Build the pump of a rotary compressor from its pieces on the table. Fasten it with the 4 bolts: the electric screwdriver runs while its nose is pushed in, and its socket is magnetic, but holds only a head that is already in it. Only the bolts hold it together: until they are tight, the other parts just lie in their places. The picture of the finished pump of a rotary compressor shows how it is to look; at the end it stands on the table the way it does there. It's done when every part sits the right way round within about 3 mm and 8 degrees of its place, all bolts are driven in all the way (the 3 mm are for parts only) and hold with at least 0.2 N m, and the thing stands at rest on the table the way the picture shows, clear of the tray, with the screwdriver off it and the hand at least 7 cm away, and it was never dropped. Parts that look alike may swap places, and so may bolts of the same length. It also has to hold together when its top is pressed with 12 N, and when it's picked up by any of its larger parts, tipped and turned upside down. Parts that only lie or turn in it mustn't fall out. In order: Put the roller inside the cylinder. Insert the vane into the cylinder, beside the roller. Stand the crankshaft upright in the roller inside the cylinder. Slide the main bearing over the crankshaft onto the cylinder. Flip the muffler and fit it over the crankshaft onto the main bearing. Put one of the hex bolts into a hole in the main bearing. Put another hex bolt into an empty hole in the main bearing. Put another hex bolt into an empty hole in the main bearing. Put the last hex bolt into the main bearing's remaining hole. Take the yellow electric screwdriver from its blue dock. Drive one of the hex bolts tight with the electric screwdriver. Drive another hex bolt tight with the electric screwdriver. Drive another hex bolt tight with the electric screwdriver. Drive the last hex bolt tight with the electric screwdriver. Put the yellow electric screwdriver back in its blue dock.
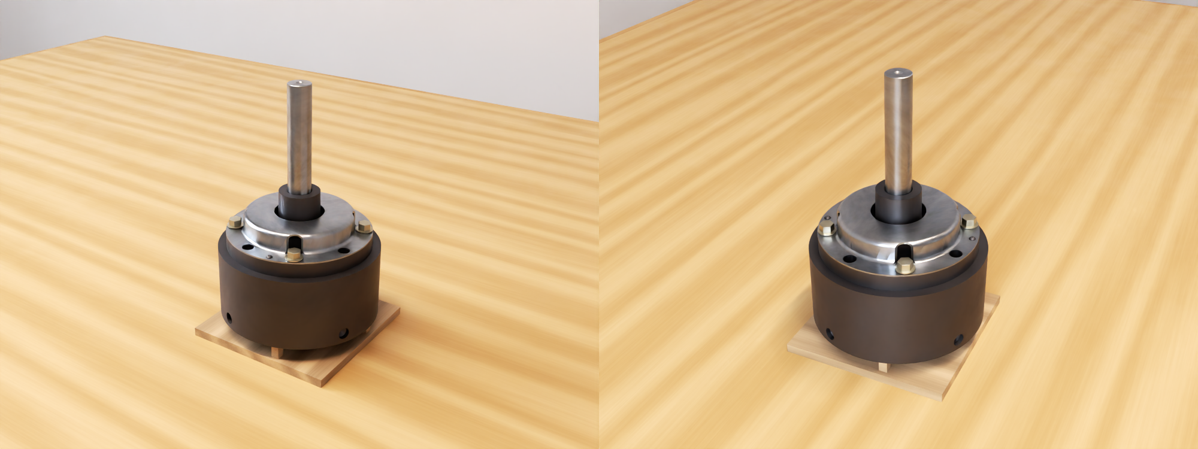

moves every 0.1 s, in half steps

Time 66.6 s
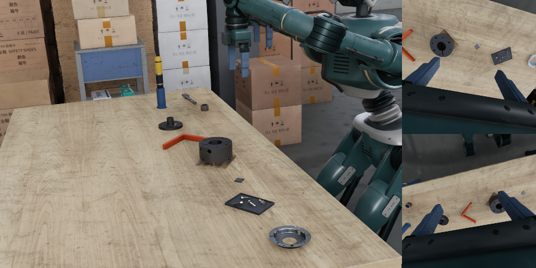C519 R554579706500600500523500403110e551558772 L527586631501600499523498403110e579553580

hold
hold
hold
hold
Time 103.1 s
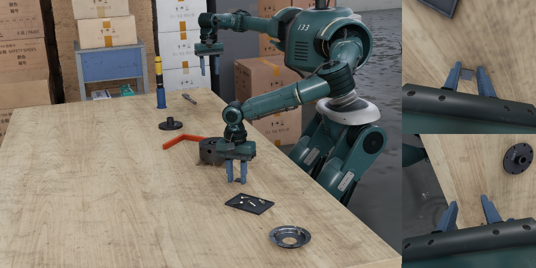C519 R508619777500600500403500476047e545574841 L522667612499600500411499545031e590586594

hold
hold
hold
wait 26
L500496500
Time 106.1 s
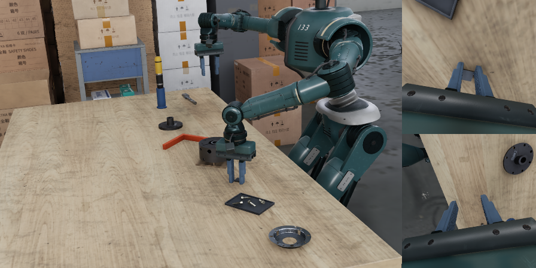C519 R508619777500600500403500476047e545574841 L522667612499600500411499545023e590586594

L500490500
L500482500
L500476500
L499470504504506501500
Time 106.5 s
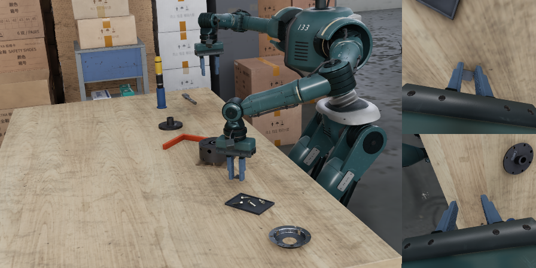C519 R508619777500600500403500476047e545574841 L522663612499600500411499545023e591584593

L496466510510516504500
L493464516517528511500
L489462520523538517500
L486460525528548523500
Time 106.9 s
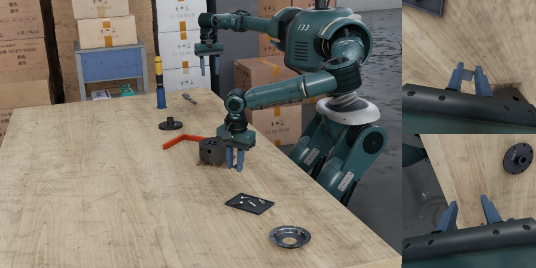C519 R508619777500600500403500476047e545574841 L520656615492599513421486560023e595583592

L484460530531554528500
L484460530531556534500
L486460531530556538500
L484462532525552543500
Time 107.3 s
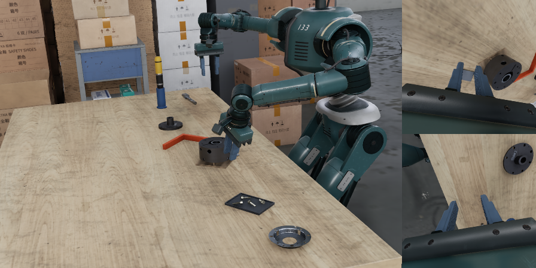C519 R508619777500600500403500476047e545574841 L517647622480590540458456579023e601584590

L484466532522550545500
L483472537522548548500
L480480540521546552500
L479486547520544557500
